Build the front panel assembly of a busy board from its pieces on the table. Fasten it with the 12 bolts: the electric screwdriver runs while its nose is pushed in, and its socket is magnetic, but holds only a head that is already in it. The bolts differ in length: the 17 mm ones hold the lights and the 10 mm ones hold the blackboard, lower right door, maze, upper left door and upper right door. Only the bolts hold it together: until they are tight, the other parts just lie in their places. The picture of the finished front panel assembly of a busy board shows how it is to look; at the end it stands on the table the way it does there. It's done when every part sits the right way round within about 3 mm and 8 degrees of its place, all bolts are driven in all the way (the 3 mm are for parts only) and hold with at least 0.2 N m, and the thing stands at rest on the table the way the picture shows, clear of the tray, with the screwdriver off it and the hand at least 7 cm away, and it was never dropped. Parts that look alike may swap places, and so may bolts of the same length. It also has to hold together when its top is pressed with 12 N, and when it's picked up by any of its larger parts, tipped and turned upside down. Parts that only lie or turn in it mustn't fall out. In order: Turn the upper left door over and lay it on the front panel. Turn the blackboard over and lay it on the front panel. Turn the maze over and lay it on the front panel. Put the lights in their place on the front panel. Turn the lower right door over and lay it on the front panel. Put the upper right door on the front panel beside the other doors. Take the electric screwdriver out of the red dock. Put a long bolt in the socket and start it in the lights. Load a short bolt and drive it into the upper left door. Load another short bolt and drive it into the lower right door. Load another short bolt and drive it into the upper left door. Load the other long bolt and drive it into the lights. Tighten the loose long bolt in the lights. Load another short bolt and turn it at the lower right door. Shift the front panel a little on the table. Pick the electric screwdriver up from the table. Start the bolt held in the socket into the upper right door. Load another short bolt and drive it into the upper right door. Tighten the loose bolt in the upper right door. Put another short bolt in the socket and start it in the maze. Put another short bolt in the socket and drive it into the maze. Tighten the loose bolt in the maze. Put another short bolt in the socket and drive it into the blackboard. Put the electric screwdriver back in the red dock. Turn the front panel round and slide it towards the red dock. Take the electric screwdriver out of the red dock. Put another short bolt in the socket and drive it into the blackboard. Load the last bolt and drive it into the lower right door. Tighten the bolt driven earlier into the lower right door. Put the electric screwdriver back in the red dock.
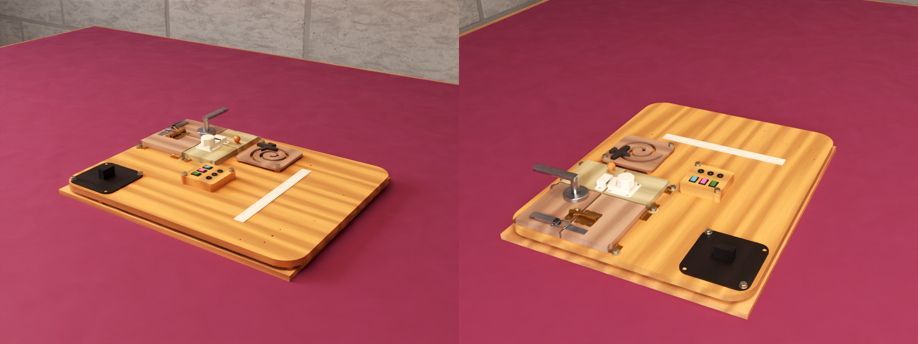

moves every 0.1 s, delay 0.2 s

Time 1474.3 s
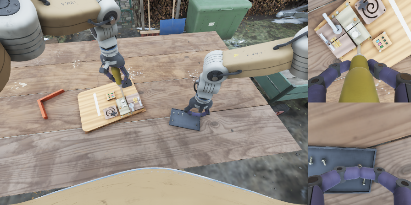C557 R549643321507600498598493481000t500494629i500505630e582540303 L458611351497600498402497519022t500519645i500481646e437527305 E500557

hold
hold
R500497498 L499497497
R500492498500501500500 L499495497
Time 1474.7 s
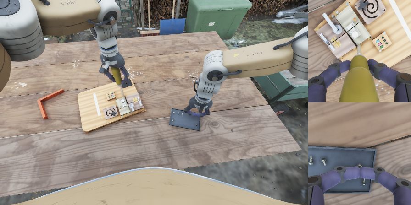C557 R549643321507600498598493481000t500494629i500505630e582540303 L458611351497600498402497519022t500519645i500481646e437527305 E500557

R500486499500504500500 L499491497
R499481499501510500500 L500484497e502489498
R498481498501518500500 L500479496
R498486498501529500500 L499478494e500483497
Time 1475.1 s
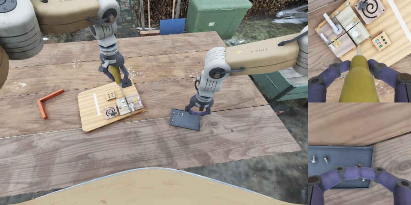C557 R549639321506600498597493476000t500494629i500505630e583538303 L458609351497600499402497519022t500519645i500481646e436526305 E500557

R497491499502537501500 L500480493
R496495499502542501500 L501486491e498487498
R497497498501544501500 L501491490
R496497499501544501500 L501493490
